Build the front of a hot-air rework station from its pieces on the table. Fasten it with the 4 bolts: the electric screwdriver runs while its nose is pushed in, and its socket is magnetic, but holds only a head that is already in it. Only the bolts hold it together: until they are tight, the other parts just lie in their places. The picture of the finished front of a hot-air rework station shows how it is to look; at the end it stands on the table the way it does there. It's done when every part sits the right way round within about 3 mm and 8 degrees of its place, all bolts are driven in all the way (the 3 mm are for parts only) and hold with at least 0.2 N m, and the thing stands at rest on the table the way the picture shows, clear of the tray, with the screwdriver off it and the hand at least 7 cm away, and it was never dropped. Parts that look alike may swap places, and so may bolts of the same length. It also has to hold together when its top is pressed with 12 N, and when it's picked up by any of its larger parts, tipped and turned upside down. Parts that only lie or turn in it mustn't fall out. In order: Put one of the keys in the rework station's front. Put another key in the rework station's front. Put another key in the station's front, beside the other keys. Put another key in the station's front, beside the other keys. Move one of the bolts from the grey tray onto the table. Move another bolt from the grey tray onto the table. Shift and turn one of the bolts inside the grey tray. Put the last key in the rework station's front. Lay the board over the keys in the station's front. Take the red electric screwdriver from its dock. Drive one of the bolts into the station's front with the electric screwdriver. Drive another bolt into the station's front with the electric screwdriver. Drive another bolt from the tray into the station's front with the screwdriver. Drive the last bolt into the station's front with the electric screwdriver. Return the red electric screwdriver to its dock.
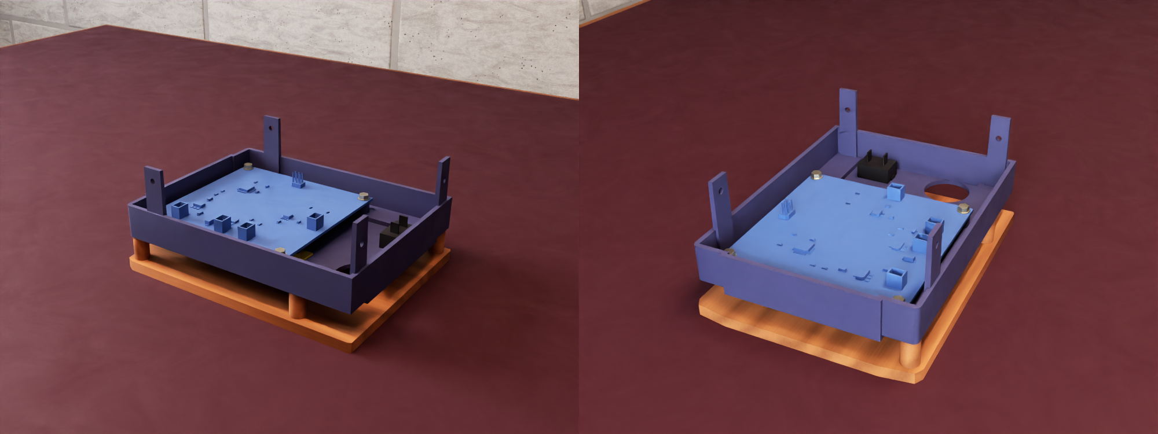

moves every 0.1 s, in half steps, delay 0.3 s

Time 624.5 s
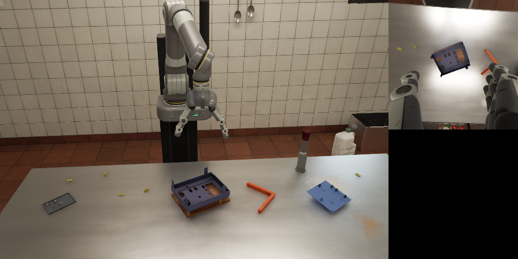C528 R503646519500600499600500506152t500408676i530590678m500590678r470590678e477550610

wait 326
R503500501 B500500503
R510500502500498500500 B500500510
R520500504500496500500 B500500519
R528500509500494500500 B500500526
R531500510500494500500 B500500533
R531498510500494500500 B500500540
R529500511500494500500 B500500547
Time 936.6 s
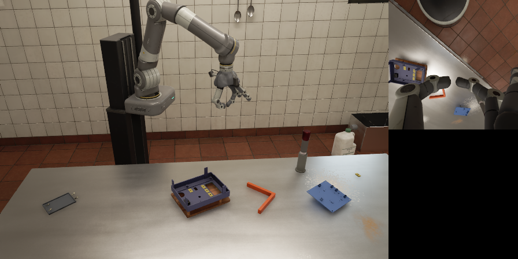C528 R536650590502600501572498569009t500483658i530625657m500515660r470625657e459551644

R486500474500506500500 B500500541
R484500470502506499500 B500500532
R482500466502508499500 B500500523
R481500463500508500500 B500500513
R482500462500508500500 B501500504
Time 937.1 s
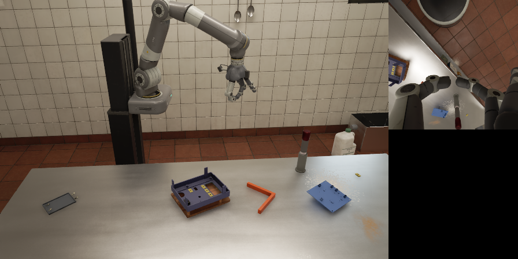C528 R547650608501600501562498579009t500483658i530625657m500515660r470625657e462551650

R483498464500508500500 B507500500
R487500473500506500500 B515500499
R496502486 B523500499
B531500499
B538500500
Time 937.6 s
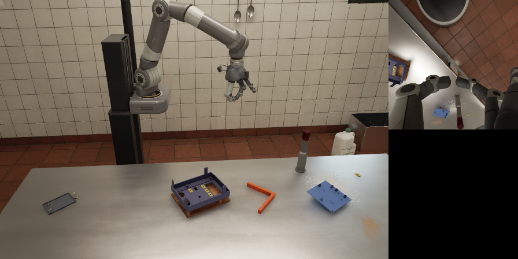C528 R546649602502600502565498576009t500483658i530625657m500515660r470625657e465551649

B545500500
B552500500
B557500500
B561500500
B565500500
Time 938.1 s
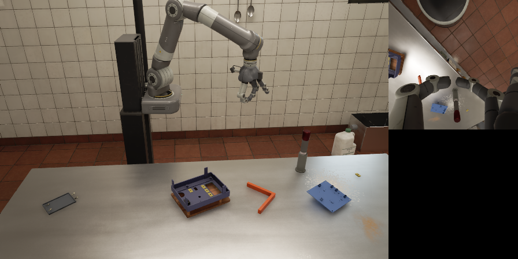C528 R566649600502600501565498576009t500483658i530625657m500515660r470625657e488551648

B567500500
B568500500
B568500500
B568500500
B565500500
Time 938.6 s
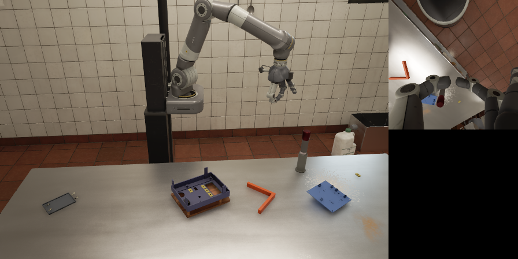C528 R602650599502600501565498576009t500483658i530625657m500515660r470625657e524551647

B562500500
B558500500
B554500500
B547500500
B540500500
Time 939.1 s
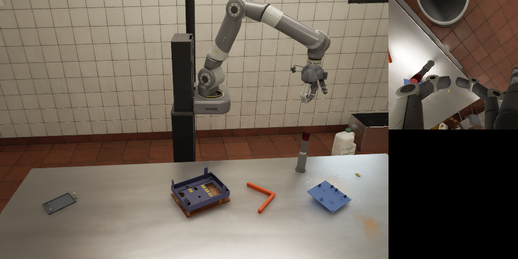C528 R638650597502600501565498576009t500483658i530625657m500515660r470625657e559551645

B533500500
B526500500
B517500500
B508500500
R495498498 B502500496
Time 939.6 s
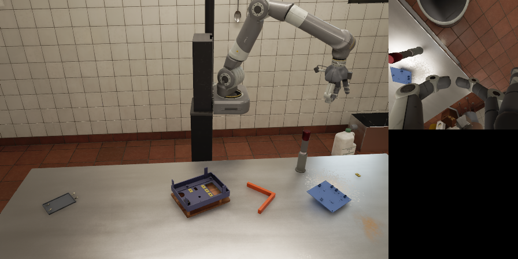C528 R661650596502600501565498576009t500483658i530625657m500515660r470625657e580551644

R493498490499504498500 B500500487
R486500475500506500500 B500500475
R479500464500508500500 B500500463
R474500457500510500500 B499500451
R471500461500510500500 B499500442
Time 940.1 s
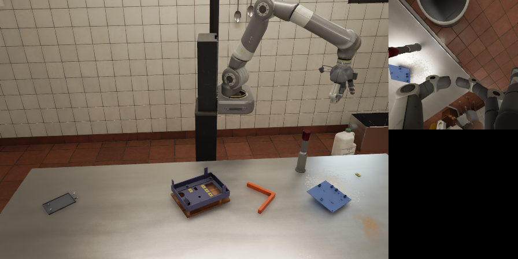C528 R662650591502600501569498573009t500483658i530625657m500515660r470625657e581551642

R471500465500508500500 B500500436
R474500472500508500500 B500500430
R478500481500506500500 B500500426
R481500487500504500500 B500500425
R490500493 B500500426
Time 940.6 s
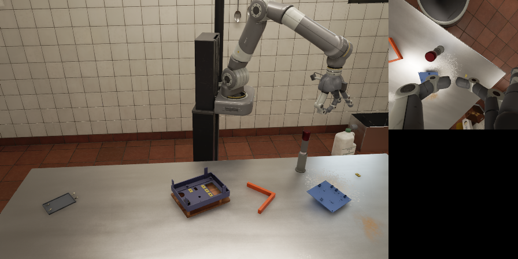C528 R634650558502600500587498549009t500483658i530625657m500515660r470625657e573551630

R500500500 B500500430
R506500504 B500500435
R515500509500496500500 B500500442
R523500511500494500500 B500500450
R533500514500494500500 B500500461
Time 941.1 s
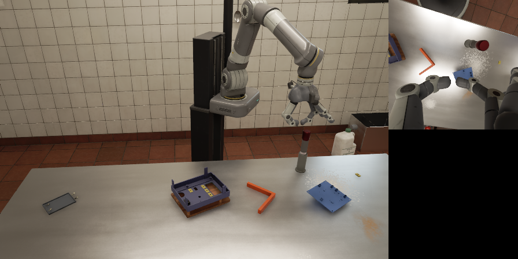C528 R596650533502600500598498520009t500483658i530625657m500515660r470625657e561551622

R540500515500492500500 B500500473
R545500517500490500500 B500500485
R548498518498490501500
R543498518498492501500
R533500514500494500500
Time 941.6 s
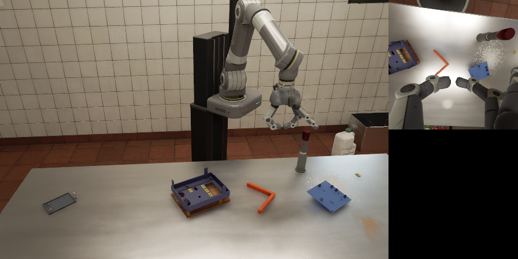C528 R584650529502600500599498511009t500483658i530625657m500515660r470625657e557551620

R516500506500496500500
R505500502
hold
hold
hold
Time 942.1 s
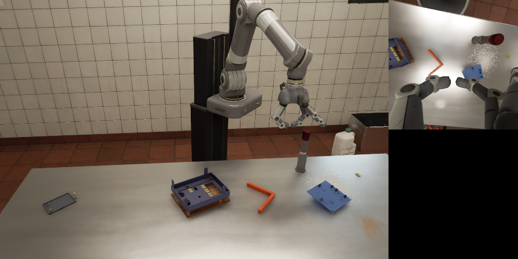C528 R592650532502600500599498517009t500483658i530625657m500515660r470625657e559551621

hold
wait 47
R510506502
R527516505
R545528508
R562540511
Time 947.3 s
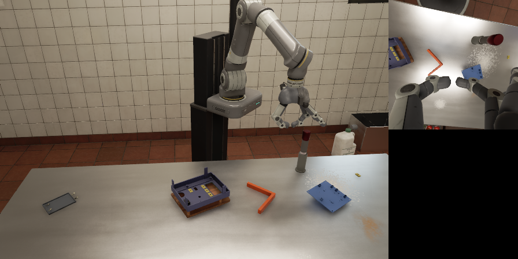C528 R592650532502600500599498517009t500483658i530625657m500515660r470625657e559551621

R575548514501500497500
R582550515
R585552514499502498500
R587556513498502496500
R588556515
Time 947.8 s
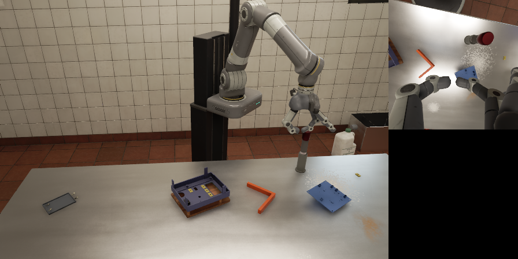C528 R608660535503600500599497517009t500483658i530625657m500515660r470625657e566554615

R586554515
R586554515498500496500
R585556514500500496500
R583556513
R585554512498500496500
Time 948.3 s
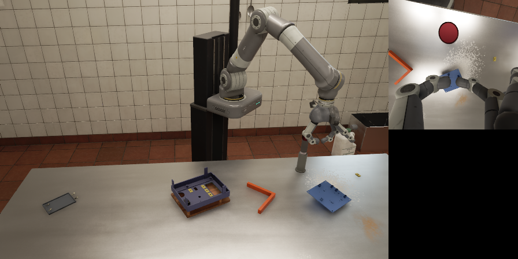C528 R633675539504600500599496516009t500483658i530625657m500515660r470625657e578562607

R587554513498500496500
R586554511
R586554509498500496500
R585554514
R582550515500502496500
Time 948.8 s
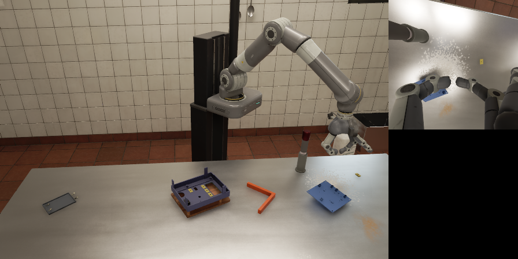C528 R657691542506600501599494515009t500483658i530625657m500515660r470625657e593575600

R579548514
R562546511
R541548508
R521542502498500496500
R506534499
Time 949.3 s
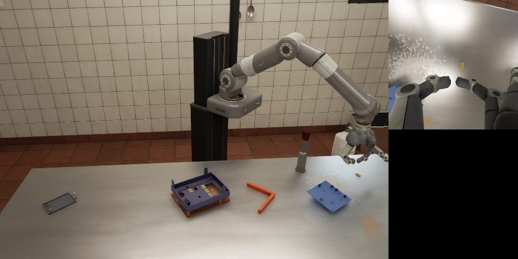C528 R679706546507600501599493514009t500483658i530625657m500515660r470625657e607590598

R500522500
hold
hold
R499498498
hold
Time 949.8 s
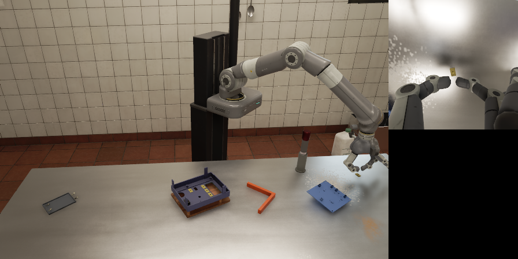C528 R684715547508600501599492514009t500483658i530625657m500515660r470625657e610595596

hold
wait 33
R501502502500502500500
R502510504500506500500
R503518505500510500500
R503520505500512500500
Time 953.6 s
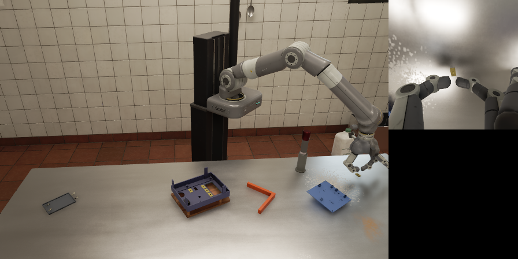C528 R684715546509600501599491514009t500483658i530625657m500515660r470625657e610595596

R502516504500510500500
R499512503
R498510501500502500500
R498508501
R500506500
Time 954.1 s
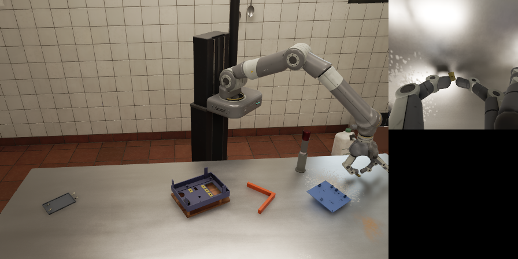C528 R684719548509600500599491505009t500483658i530625657m500515660r470625657e612597597

R500504500
hold
Rt500502500m500497500
Rt500505500m500495500
Rm500495500
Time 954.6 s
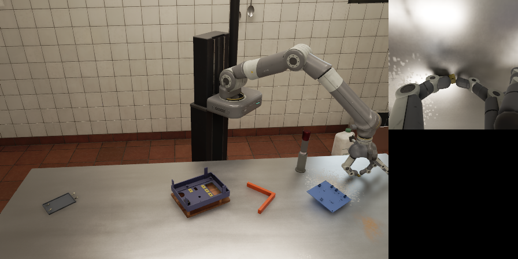C528 R684721548509600500600491505009t500483658i530625657m500515660r470625657e612597597

Rt500504500m500495500
Rt500504500m500495500
Rt500504500m500499500
Rt500500499i500498502m500498498r500499501
Ri500495504r500497502
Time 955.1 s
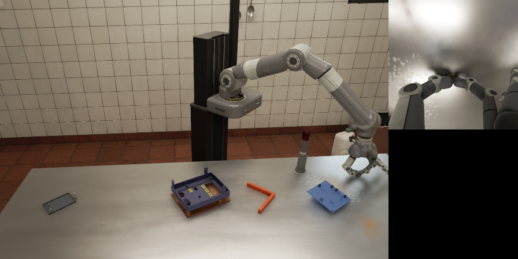C528 R684721548509600500600491505000t500488658i530625657m500510661r470625657e612597597

Ri500494505m500497498r500496503
Rt500501499i500494505m500497499r500496503
Rr500495504
Ri500497502r500495504
hold
